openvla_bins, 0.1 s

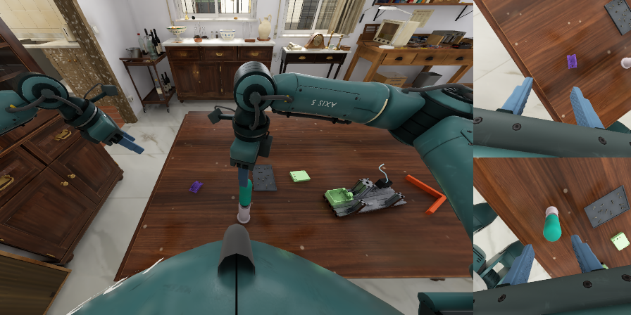R 27 36 397, 0 70 71, 32 -68 67, 59. L -315 -41 483, 30 42 86, 71 50 -50, 60. Base. Head 0 45. Camera 572, 0 -71 -71

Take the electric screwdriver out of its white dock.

128 130 130 128 128 128 136 128 128 128 128 128 128 139 128 128 128 128 128
